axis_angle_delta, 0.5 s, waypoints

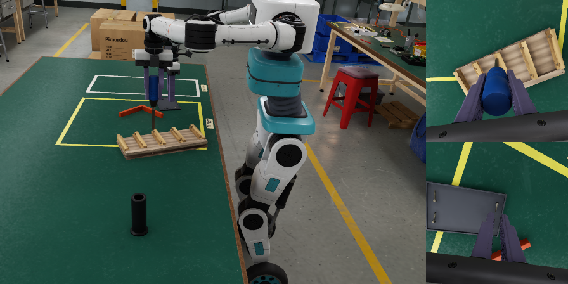R 446 -182 51, -4 13 -99, -32 94 14, 12. L 487 129 180, 0 0 -100, -99 -17 0, 35. Base. Camera 314 1519 724, -4 -89 -46, -100 0 7

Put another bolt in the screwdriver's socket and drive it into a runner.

right position: 0.0 0.0 0.0
left position: 0.0 0.0 -0.6; gripper: 0.0
base: 0.0 0.0 0.0
